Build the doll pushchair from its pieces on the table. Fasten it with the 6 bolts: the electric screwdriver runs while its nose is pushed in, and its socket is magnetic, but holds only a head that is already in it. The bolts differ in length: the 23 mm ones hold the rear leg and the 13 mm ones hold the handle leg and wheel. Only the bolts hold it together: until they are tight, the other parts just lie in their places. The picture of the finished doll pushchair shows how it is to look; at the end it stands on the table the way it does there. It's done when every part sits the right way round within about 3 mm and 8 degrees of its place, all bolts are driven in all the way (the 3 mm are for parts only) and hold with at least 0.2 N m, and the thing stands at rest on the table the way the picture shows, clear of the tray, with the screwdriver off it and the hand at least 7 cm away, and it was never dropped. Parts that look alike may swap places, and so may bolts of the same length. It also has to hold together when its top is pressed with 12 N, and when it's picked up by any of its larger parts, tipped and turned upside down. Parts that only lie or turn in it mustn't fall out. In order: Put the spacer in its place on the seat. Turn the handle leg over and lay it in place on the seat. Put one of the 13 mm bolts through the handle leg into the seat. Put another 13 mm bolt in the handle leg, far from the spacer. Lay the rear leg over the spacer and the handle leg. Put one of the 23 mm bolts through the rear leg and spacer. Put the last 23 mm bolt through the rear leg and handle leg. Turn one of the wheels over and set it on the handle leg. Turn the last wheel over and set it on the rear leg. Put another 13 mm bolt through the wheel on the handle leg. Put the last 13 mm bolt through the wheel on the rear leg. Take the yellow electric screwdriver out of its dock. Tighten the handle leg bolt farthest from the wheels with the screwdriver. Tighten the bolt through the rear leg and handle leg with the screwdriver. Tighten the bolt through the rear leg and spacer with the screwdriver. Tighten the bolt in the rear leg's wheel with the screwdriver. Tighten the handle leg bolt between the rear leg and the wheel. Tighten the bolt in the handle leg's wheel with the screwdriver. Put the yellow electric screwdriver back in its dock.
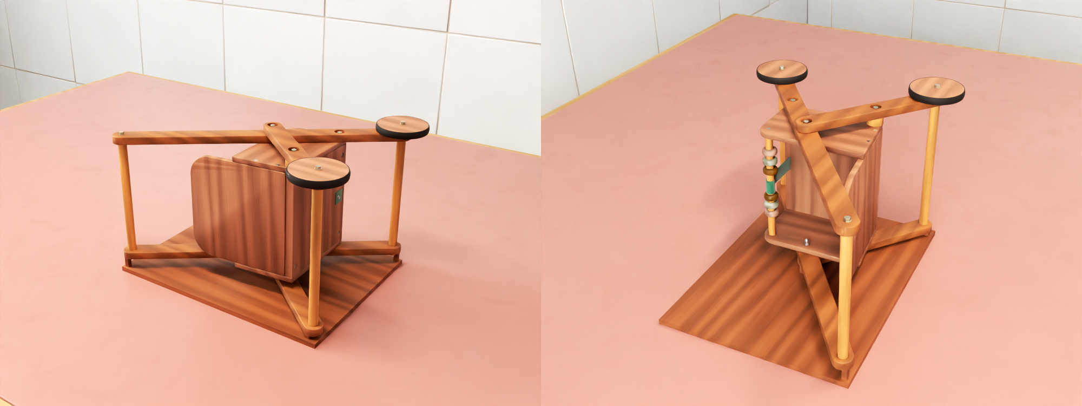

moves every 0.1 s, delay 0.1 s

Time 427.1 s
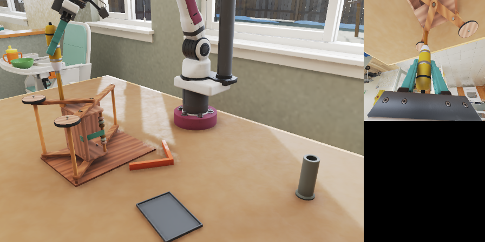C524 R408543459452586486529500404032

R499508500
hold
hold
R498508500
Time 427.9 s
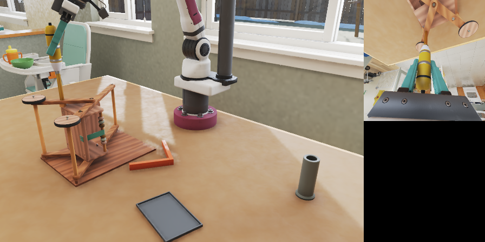C524 R408544459452586485529500404032

hold
hold
hold
hold
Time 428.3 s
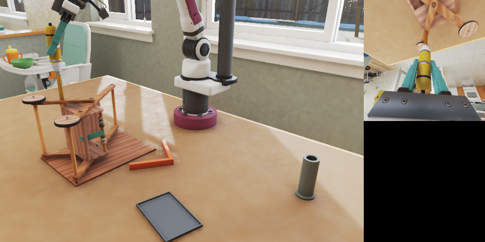C524 R408544459452586485529500404032

hold
hold
hold
hold
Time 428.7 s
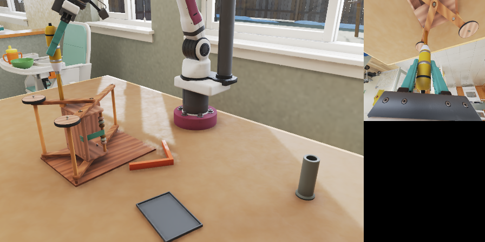C524 R407544459451586485529500404032

hold
hold
hold
hold
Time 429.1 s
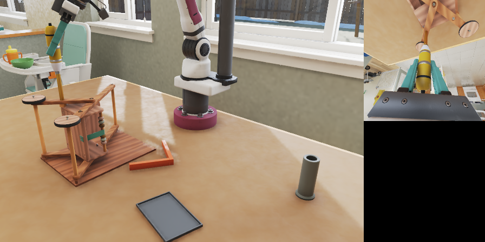C524 R407544459451586485529500404032

hold
hold
R500505499501500500500
R500504497502500500500
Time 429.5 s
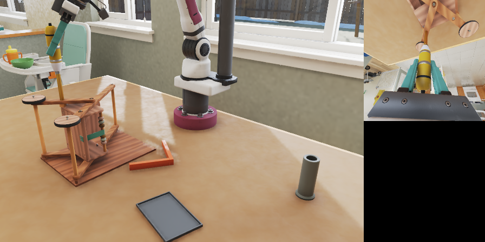C524 R407544459451586485529500404032

R501504495504500500500
R502503492506500501500
R503504490508500502500
R503505488509500502500
